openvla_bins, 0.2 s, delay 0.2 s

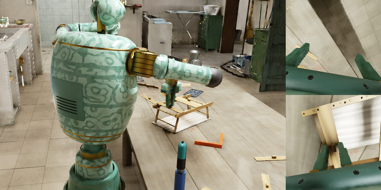R 148 50 1690, -3 94 34, 76 -20 62, 24. L -187 -224 1944, -2 94 34, -83 -21 52, 110. Base. Camera 1507, 2 -94 -34

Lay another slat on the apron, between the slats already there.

119 112 135 127 128 128 98 128 128 128 128 128 128 255 128 128 128
